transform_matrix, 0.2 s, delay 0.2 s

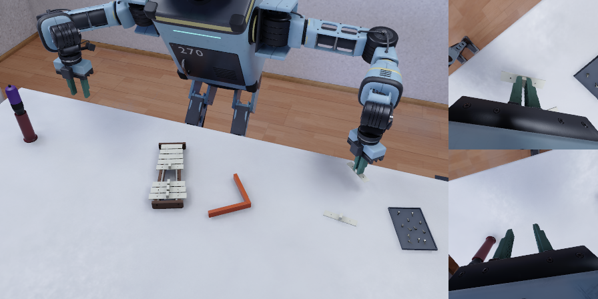R 421 -330 173, 0 0 -100, 0 100 0, 40. L 360 607 59, 0 0 -100, 72 69 0, 7. Base. Camera 1373 517 965, -70 -25 -67, -33 94 0
right matrix: -1.000 0.000 0.002 0.421 0.000 1.000 -0.004 -0.330 -0.002 -0.004 -1.000 0.173; gripper: 0.040
left matrix: -0.689 0.724 0.000 0.360 0.724 0.689 -0.004 0.607 -0.003 -0.003 -1.000 0.059; gripper: 0.007
base: 0.000 0.000 0.000

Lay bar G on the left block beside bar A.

left matrix: -0.792 0.610 0.002 0.383 0.610 0.792 -0.001 0.532 -0.002 0.000 -1.000 0.078; gripper: 0.000
